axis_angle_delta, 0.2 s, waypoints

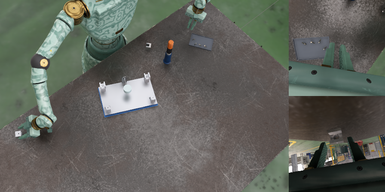R 315 -803 40, -38 -70 -61, 88 -47 -1, 48. L 427 334 154, 9 -30 -95, -95 -31 0, 13. Base. Camera 1129 -754 1795, -29 31 -90, 65 76 6

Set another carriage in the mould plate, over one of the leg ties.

right position: -0.5 -1.1 -1.0; rotation: -0.07 -0.74 0.67 0.1
left position: 0.0 0.0 0.0
